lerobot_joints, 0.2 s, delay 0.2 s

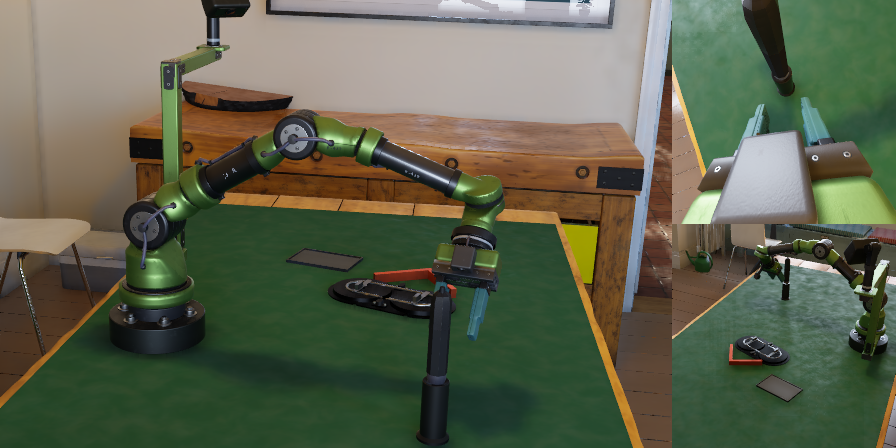R joints 7 52 0 58 -69 95 79, 522 -209 904, -16 -62 -77, -97 25 0, 48. Camera 495 -1532 1449, -11 95 -29, 99 12 3
{"j1.pos": 7.5, "j2.pos": 51.6, "j3.pos": -0.2, "j4.pos": 57.6, "j5.pos": -68.8, "j6.pos": 95.3, "j7.pos": 78.9, "grip.pos": 51}

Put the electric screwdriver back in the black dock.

{"done": true}
